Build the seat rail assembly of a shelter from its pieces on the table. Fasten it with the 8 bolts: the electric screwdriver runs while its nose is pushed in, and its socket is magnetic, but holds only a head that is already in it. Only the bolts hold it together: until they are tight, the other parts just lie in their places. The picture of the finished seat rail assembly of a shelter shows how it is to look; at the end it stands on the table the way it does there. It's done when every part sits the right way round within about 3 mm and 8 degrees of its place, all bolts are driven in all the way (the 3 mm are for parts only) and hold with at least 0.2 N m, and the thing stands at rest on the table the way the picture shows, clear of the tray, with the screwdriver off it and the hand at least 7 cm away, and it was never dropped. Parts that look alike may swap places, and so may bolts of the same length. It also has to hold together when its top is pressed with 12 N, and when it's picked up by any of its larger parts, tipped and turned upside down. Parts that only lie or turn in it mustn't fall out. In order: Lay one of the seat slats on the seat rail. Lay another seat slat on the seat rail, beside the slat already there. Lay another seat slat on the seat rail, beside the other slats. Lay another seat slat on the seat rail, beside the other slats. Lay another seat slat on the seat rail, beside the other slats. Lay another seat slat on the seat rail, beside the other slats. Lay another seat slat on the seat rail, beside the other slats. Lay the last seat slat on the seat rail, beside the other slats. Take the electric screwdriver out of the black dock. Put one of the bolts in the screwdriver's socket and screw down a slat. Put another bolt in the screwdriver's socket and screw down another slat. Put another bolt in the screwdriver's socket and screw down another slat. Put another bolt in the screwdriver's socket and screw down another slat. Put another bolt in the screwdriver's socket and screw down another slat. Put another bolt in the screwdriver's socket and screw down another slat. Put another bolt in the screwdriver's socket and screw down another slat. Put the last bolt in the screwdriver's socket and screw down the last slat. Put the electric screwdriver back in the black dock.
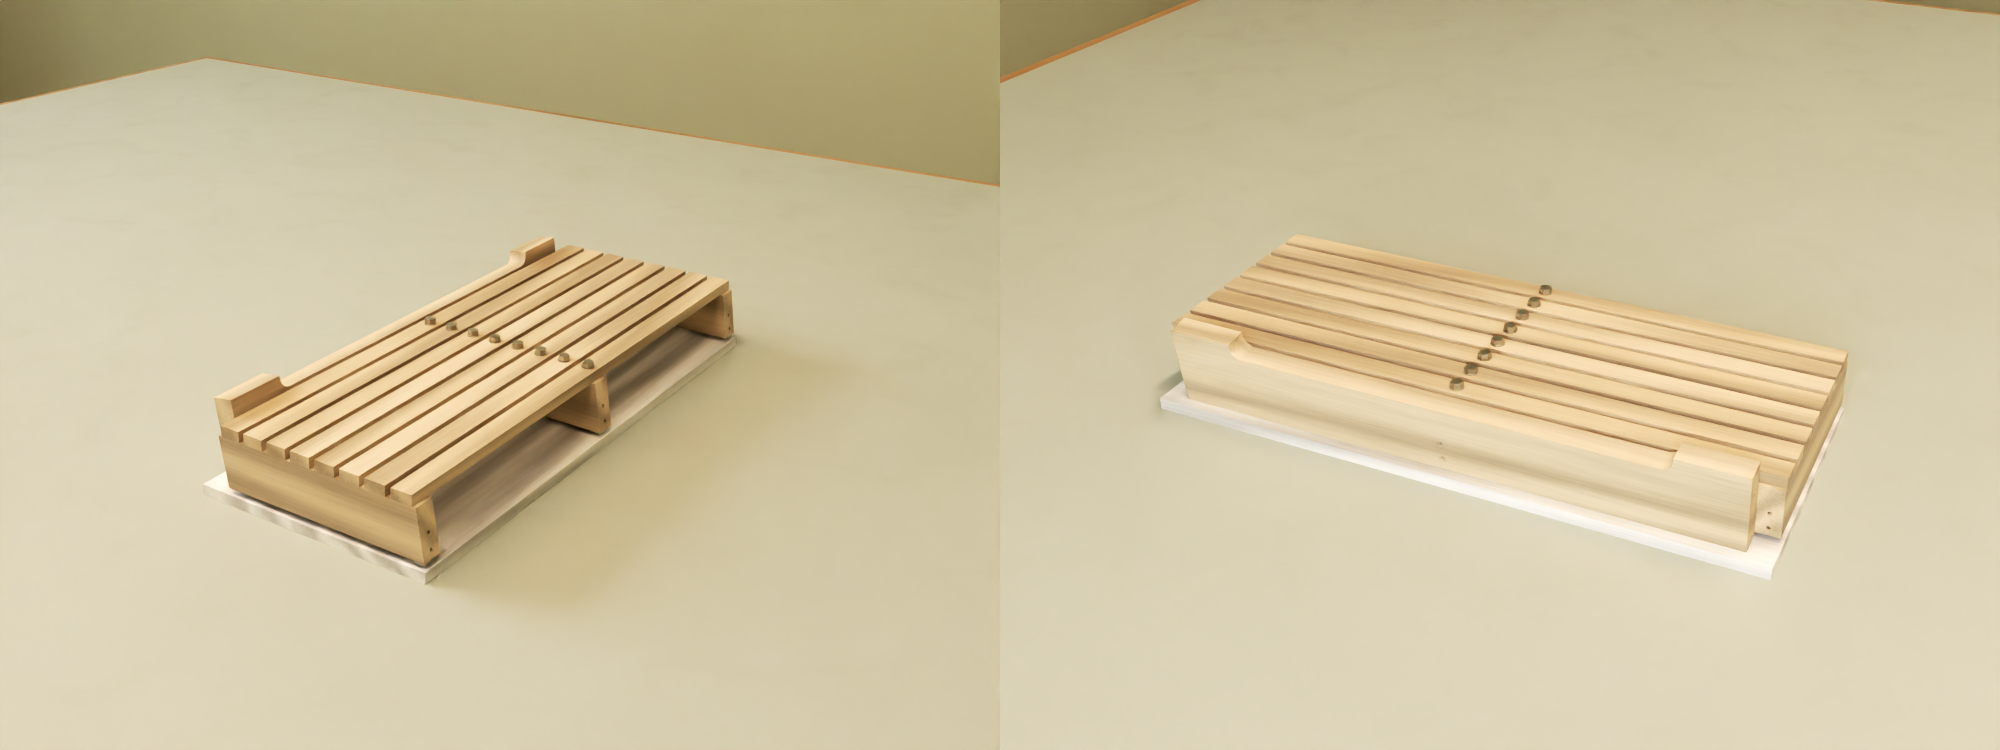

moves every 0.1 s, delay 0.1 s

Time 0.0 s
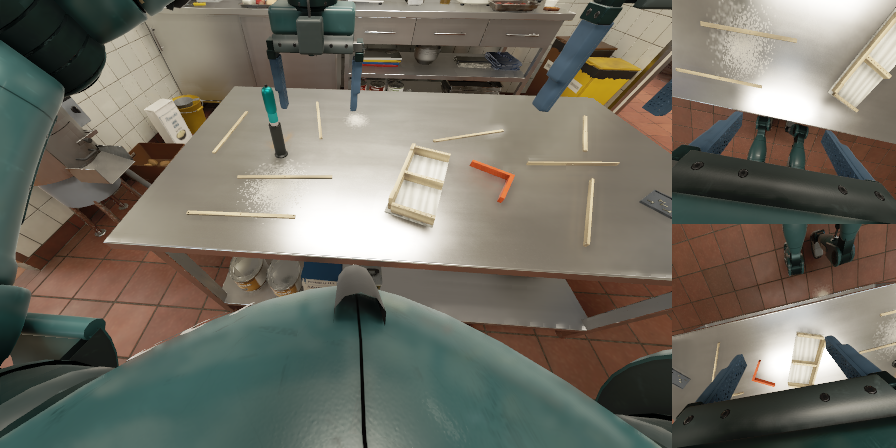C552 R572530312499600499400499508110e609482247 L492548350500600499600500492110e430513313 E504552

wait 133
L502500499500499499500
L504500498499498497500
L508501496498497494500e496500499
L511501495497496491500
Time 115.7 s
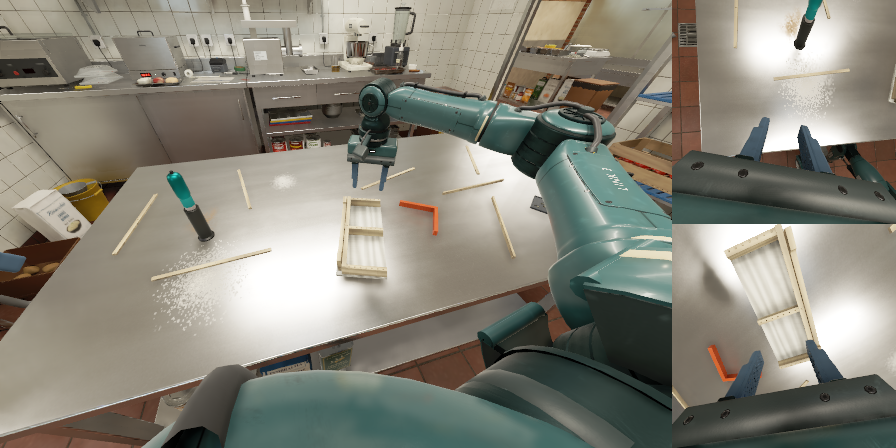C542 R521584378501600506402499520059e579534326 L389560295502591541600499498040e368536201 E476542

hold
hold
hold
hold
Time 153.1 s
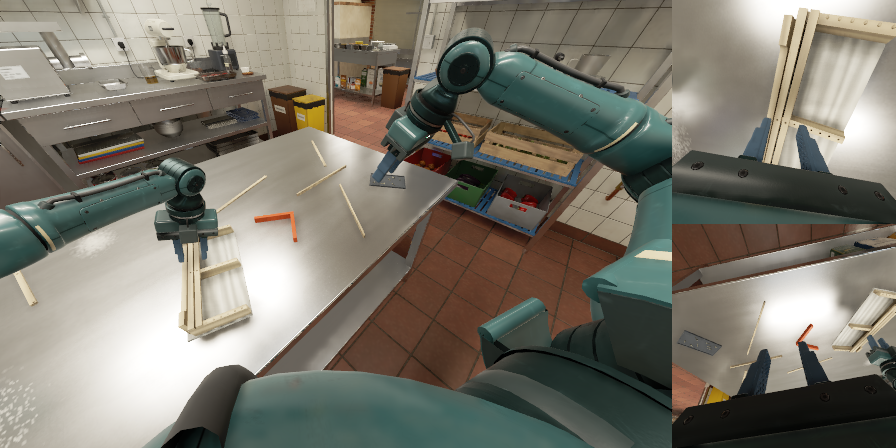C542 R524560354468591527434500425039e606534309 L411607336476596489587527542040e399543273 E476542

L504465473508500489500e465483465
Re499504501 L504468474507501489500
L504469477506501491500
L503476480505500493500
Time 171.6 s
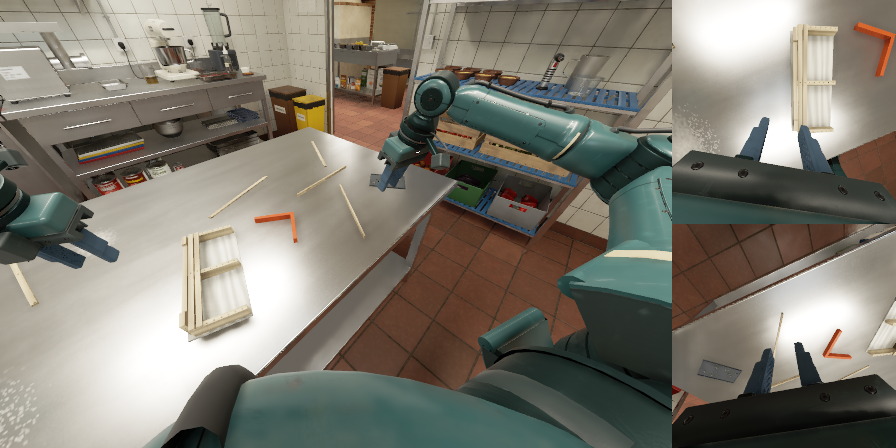C542 R531578369480597517420494441029e602538313 L400572306500596527598496518040e369533227 E476542

R515535531492513495500e481504515 L476476475510513503500
R515535531493513494500 L481482480508511503500
R516535530493514493500 L486487487505507502500
R516535528493513493500 L492493493503504501500
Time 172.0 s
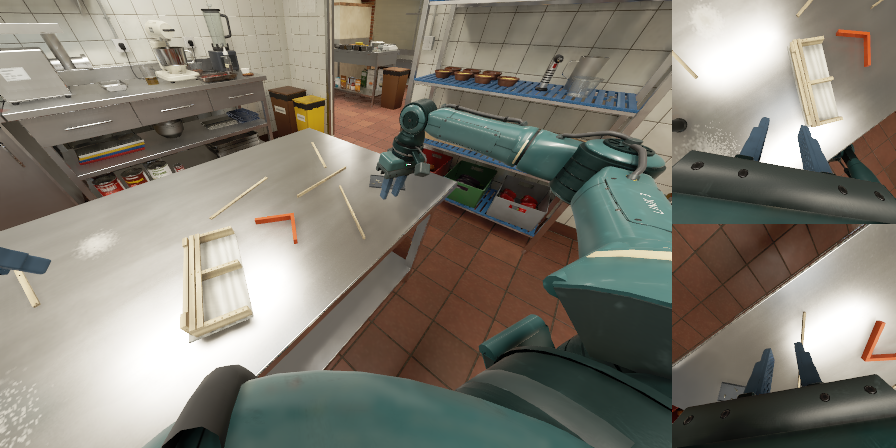C542 R538594382490599507409494458029e594541320 L391564297501592540600499500040e367534207 E476542

R514530525495512494500 L496497498
R510523520496509495500
R507516514498506497500 L500500500
R504509508499504498500
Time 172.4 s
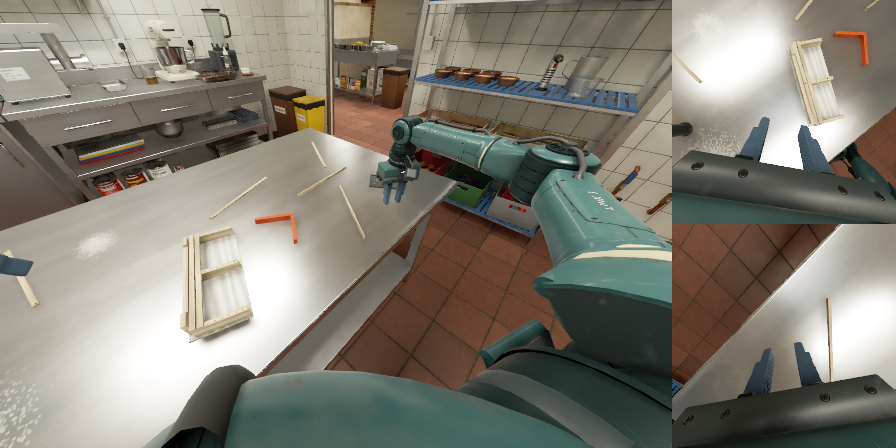C542 R543606391499600500404499473029e583545326 L389562295502591542600499497040e367535203 E476542

R502503503
hold
R499500500
hold
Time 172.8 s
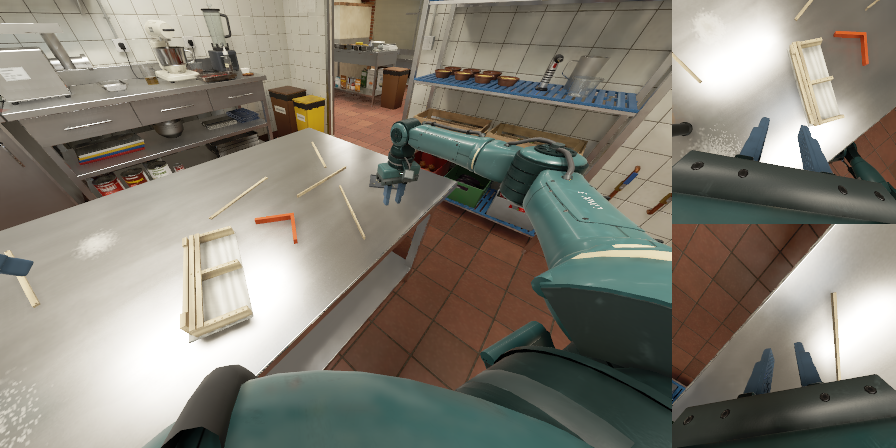C542 R544607393500600499403500476029e580546327 L389562295502591542600499497040e367535203 E476542

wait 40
R500500500500500500496
R498502499
R495504497
R490508493
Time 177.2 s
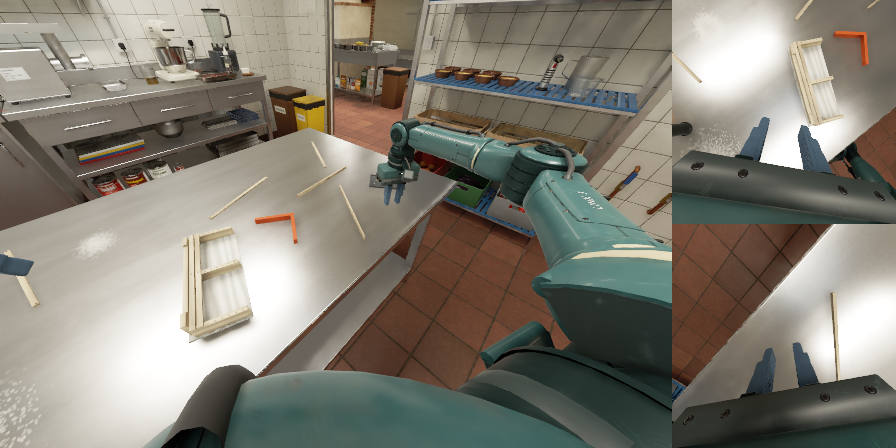C542 R544608393500600499403500476025e580546327 L389562295502591542600499497040e367535203 E476542

R484511489
R479515486
R475517484
R473519483
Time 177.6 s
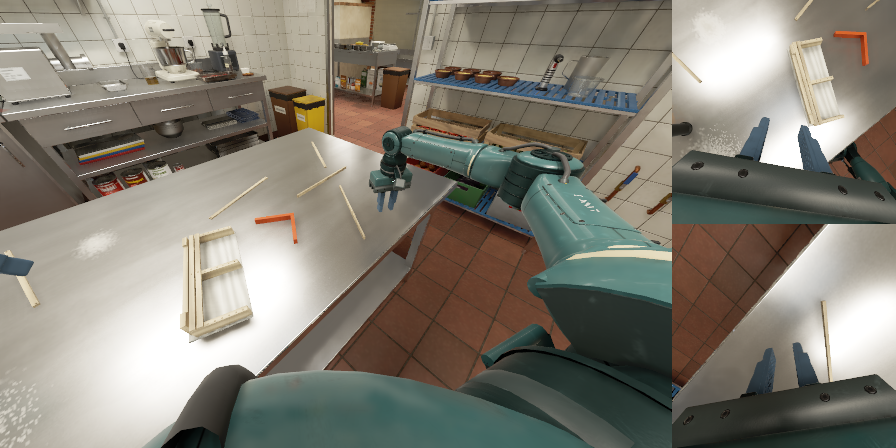C542 R537612388500600499403500476025e580548327 L389562295502591542600499497040e367535203 E476542

R472519484500501501500
R474519485
R477518487
R484517490e491504502
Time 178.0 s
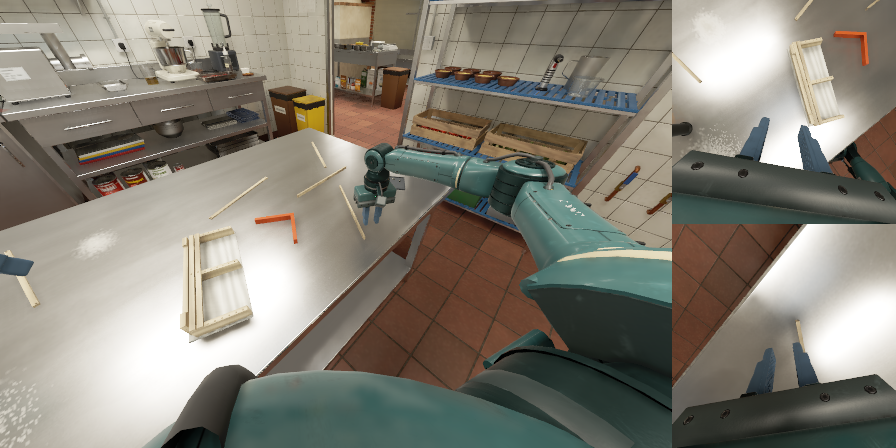C542 R526620382499600500403499477025e577552327 L389562295502591542600499497040e367535203 E476542

R490515494
R496513497
R499512499 L500501499
R500507500
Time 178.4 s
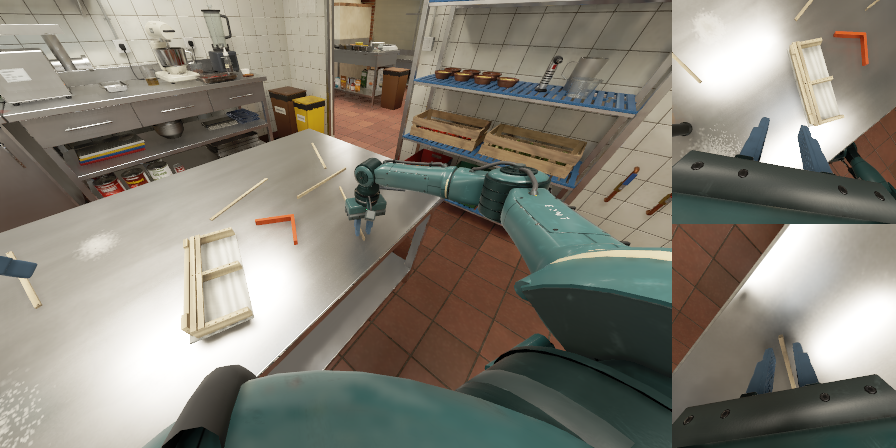C542 R521628379499600499403499477025e574556328 L389564296502591542600499497040e367535203 E476542

R500505500
hold
hold
R500500500500500500474
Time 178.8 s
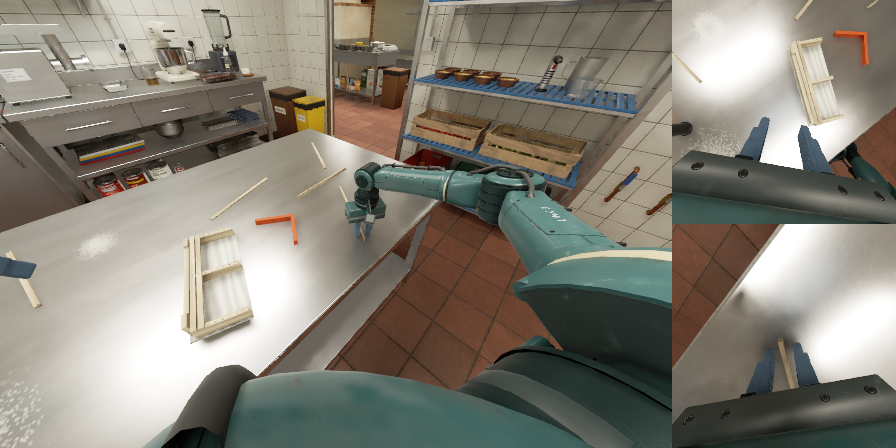C542 R521630379499600499403499477025e573557328 L389563295502591542600499497040e367535203 E476542

hold
hold
hold
hold
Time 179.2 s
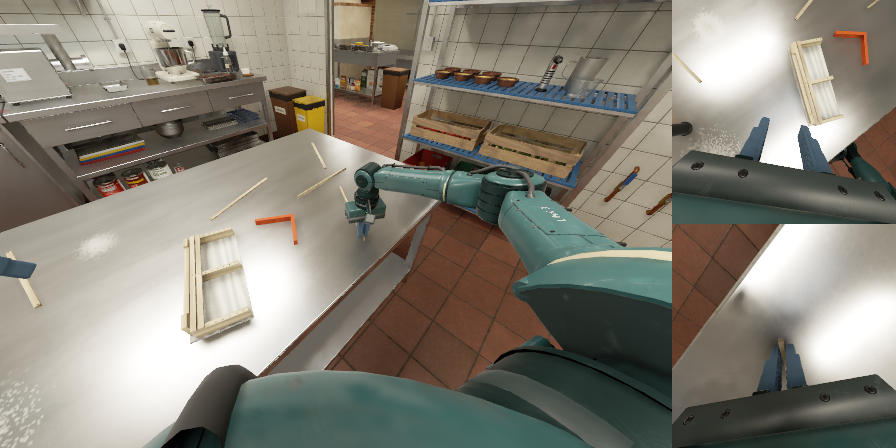C542 R521630379499600499403499477005e573557328 L389563295502591542600499497040e367535203 E476542

hold
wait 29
R500498500
R500495500
R500488500
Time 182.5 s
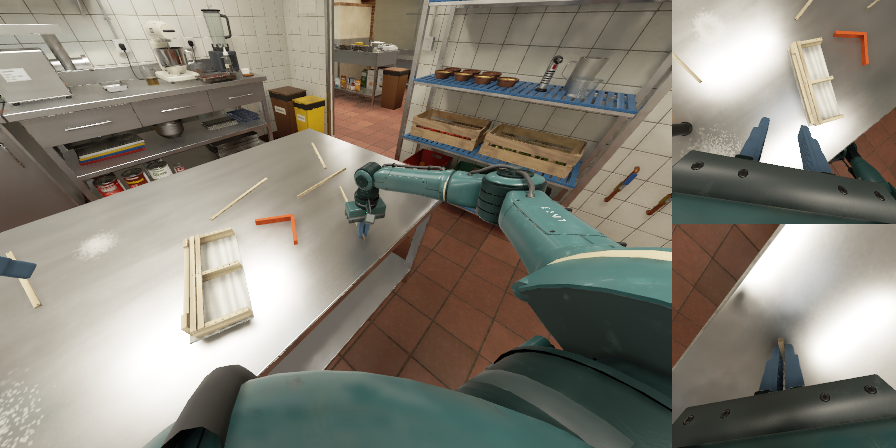C542 R521630379499600499403499477005e573557328 L389563295502591542600499497040e367535203 E476542

R499481500
R497475500500499500500
R496471499501497500500
R493470497504493501500
